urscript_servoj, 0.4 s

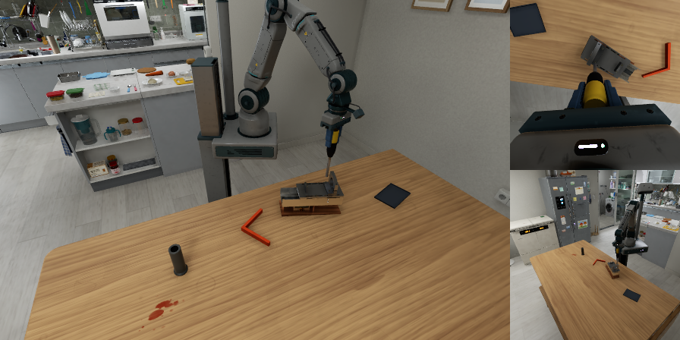R joints 26 14 -18 118 6 49 2, 369 -276 308, 1 0 -100, -76 -65 0, 34. Torso joints 580. Base. Camera 133 -1153 811, -5 81 -59, 100 5 -2
servoj([0.4523, 0.2422, -0.3132, 2.0547, 0.0992, 0.8560, 0.0338])
rq_move(176)
set_torso([0.580])
set_base([0.000, 0.000, 0.0000])

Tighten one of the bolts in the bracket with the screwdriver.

servoj([0.4618, 0.2803, -0.3078, 2.0765, 0.1178, 0.7975, 0.0154])
rq_move(199)
set_base([0.000, 0.000, -0.0001])
